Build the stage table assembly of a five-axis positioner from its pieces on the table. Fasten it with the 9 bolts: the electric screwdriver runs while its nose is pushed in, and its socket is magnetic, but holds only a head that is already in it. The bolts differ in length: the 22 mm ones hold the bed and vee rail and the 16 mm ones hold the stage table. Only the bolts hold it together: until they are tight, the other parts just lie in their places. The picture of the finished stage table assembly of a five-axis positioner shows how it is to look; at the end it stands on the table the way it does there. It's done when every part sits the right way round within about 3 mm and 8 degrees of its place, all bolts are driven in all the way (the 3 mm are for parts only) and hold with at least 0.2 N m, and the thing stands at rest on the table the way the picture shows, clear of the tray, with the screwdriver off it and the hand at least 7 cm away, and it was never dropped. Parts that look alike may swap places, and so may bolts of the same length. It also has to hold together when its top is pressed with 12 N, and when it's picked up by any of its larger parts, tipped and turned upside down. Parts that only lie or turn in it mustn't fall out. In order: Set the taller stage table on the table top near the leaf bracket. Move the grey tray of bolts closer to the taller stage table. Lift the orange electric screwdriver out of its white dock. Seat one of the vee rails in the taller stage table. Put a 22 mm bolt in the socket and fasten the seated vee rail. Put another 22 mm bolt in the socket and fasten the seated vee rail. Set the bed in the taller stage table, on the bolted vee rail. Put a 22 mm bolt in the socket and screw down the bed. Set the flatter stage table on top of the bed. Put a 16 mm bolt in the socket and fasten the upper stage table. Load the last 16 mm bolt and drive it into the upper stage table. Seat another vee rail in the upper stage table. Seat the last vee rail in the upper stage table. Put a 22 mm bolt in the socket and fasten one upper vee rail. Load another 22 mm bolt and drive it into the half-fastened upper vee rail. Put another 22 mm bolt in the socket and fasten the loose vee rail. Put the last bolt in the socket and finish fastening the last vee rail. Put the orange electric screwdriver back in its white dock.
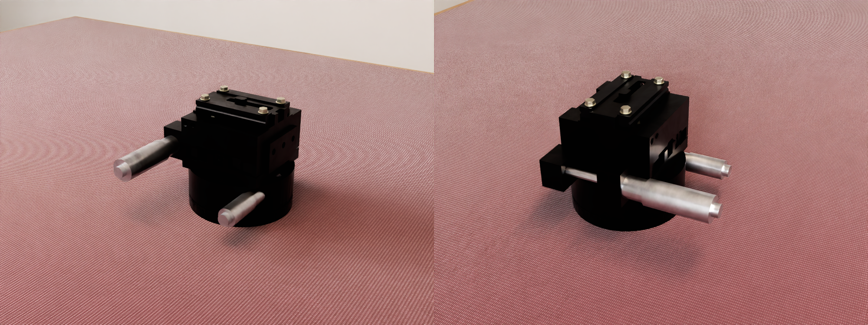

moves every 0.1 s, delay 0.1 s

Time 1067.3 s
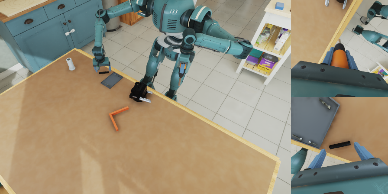C551 R421754518496598520401499486090e423677579 L554691453501600500530499595035e627656455

R500501500504500500500
hold
hold
hold
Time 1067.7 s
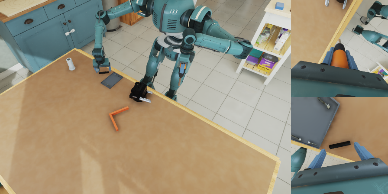C551 R421754518496597525401499486090e423677575 L554691453501600500530499595035e627656455

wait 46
R500502500
R500507500
R500510500
R500510500
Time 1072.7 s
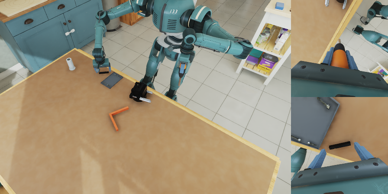C551 R421756518496597525401499486090e424678575 L554691453501600500530499595035e627656455

R501508500
R501506500
R500504500
R499503500
